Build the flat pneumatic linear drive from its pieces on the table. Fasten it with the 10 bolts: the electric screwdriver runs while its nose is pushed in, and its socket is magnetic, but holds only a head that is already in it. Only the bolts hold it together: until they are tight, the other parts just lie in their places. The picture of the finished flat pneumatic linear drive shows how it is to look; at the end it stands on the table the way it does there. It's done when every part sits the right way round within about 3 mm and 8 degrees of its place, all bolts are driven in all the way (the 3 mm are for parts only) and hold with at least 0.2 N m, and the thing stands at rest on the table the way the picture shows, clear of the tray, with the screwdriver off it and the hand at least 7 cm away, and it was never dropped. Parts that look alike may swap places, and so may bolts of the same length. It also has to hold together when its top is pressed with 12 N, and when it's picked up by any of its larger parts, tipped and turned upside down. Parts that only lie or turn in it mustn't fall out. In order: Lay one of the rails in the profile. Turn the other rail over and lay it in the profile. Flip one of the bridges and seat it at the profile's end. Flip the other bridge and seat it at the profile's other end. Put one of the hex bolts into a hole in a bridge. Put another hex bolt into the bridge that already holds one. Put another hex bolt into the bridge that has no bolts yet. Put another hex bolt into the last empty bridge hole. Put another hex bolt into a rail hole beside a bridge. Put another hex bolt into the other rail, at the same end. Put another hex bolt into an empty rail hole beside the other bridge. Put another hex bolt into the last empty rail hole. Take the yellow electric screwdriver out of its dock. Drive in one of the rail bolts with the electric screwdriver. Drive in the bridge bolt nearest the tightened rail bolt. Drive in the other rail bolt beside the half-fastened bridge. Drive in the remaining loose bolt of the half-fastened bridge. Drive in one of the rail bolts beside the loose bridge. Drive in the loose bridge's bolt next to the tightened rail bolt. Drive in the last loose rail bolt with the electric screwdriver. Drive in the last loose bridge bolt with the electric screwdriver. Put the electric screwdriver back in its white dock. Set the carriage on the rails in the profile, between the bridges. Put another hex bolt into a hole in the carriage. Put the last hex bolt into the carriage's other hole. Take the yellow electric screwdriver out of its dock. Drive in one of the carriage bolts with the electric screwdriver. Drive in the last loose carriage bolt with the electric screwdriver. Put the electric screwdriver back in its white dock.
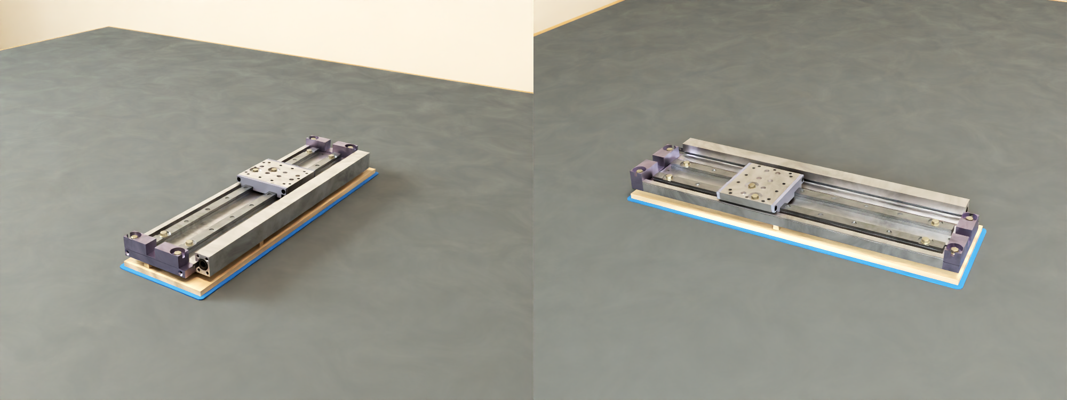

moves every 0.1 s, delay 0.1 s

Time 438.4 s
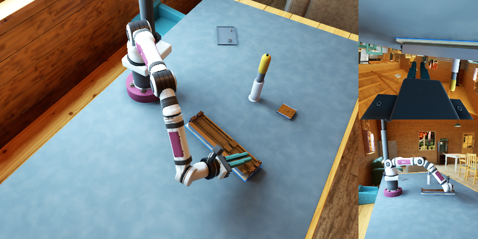C552 R560721382584532544454501589010

R502482548493495507500
R503484554493494507500
R502487556493493508500
R500490556493493508500
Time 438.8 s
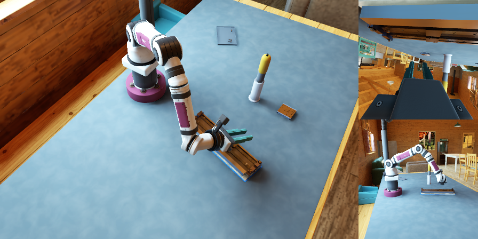C552 R562714402578545544449506586022

R500492556493493508500
R502493556493493508500
R502494556492493508500
R501495557492493508500
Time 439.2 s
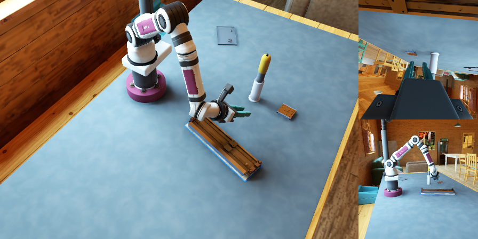C552 R562711425568558544441509580022

R501496557493493509500
R502497558493493509500
R502498558493493508500
R502498556493494508500
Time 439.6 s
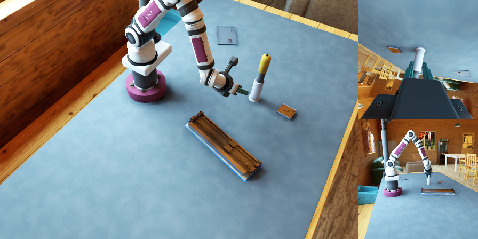C552 R563709449557571541433511574022

R502500556492494508500
R501502556492494508500
R501504556493494508500
R501504555493494508500
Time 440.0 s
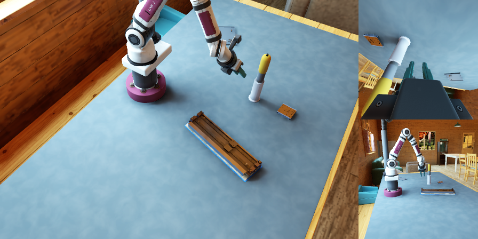C552 R563710473545582535427511567022

R501505555493494508500
R502506556493494508500
R502507556493494507500
R501507556493494507500
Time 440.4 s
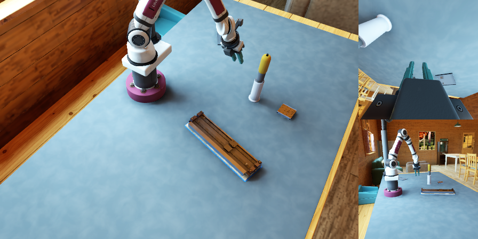C552 R563712496532590528420509560022

R501508556493494508500
R502509555493494508500
R502510554493495508500
R502511554493495508500
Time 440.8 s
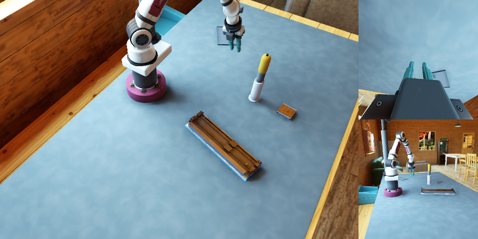C552 R564717521517597518414506551022

R501512554493495507500
R500513553493494507500
R500515552493495507500
R502517551494495507500
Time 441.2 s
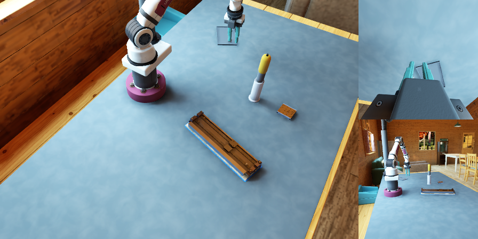C552 R564722540507599508411503545022

R502518544495496506500
R502519533497497504500
R502516521498498502500
R501511512
